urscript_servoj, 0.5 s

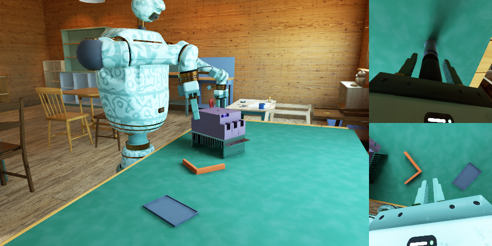R joints 89 65 -86 116 111 -97 56, 452 -289 252, 15 7 -99, 43 -90 0, 14. L joints 109 101 -128 105 102 -77 14, 290 548 124, 2 -1 -100, 25 97 0, 62. Torso joints 358. Base. Camera 800 -1144 445, -41 88 -23, 91 41 -1
servoj([1.5552, 1.1272, -1.4972, 2.0256, 1.9438, -1.6880, 0.9746]) # right
rq_move(224) # right
servoj([1.9000, 1.7713, -2.2341, 1.8411, 1.7865, -1.3521, 0.2433]) # left
rq_move(111) # left
set_torso([0.358])
set_base([0.000, 0.000, 0.0000])

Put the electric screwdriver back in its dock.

servoj([1.8958, 1.8051, -2.1572, 1.8770, 1.8247, -1.4470, 0.2725]) # left
set_base([0.000, 0.000, -0.0001])
